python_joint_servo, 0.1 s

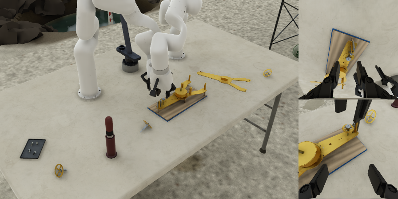R joints 44 9 22 144 -64 58 147, 330 -70 69, 63 -37 -68, -50 -87 0, 89. L joints 40 43 20 73 -17 79 -6, 435 -137 126, -7 21 -98, -93 -38 -2, 41. Camera 1324 -1012 1020, -60 53 -60, 65 76 2
right.servo_j([0.771, 0.152, 0.386, 2.513, -1.124, 1.014, 2.567])
right.gripper.move(0.089)
left.servo_j([0.696, 0.745, 0.344, 1.275, -0.300, 1.381, -0.110])
left.gripper.move(0.041)

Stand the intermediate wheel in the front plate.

right.servo_j([0.771, 0.152, 0.386, 2.514, -1.125, 1.013, 2.568])
left.servo_j([0.698, 0.743, 0.344, 1.264, -0.298, 1.396, -0.112])
